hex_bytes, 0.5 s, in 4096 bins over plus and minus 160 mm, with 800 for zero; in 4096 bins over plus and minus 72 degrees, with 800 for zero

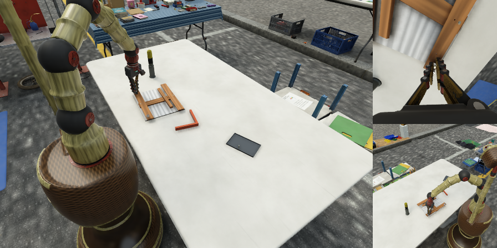R -330 764 1160, -8 100 6, -58 0 -81, 6. Base. Camera 814, 0 68 74, 100 1 0

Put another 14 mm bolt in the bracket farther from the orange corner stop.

80A7FC840800800800FFF800800800
